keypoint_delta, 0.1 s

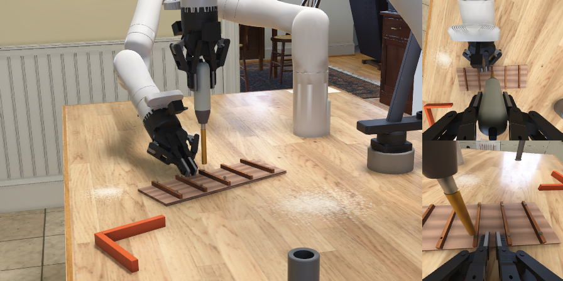R -65 420 1313, 45 57 -69, -84 0 -54, 10. L -26 230 1313, 0 100 0, 84 0 55, 36. Camera 450, -1 27 96, 100 3 0

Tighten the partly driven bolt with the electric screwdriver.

R501501500502502504495502499 L505496492492500495508500506
